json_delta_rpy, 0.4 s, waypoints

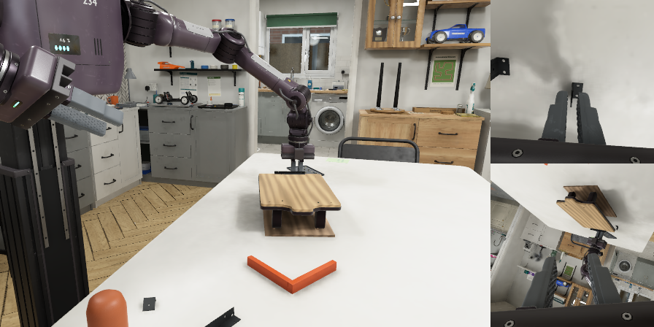R 440 -179 330, 21 86 -46, -91 0 -42, 32. L 389 620 39, 0 0 -100, 86 51 0, 10. Base. Camera 859 -492 395, -51 83 -25, 85 52 1

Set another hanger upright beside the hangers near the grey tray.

{"right": {"position": {"x": -0.1, "y": 0.0, "z": 0.0}, "rotation": {"roll": 0.0, "pitch": -0.1, "yaw": 0.0}}, "left": {"position": {"x": -0.6, "y": 0.4, "z": 30.7}, "rotation": {"roll": 0.0, "pitch": -0.1, "yaw": 0.0}}, "base": {"forward": -0.1, "left": 0.0, "turn_left": 0.0}}
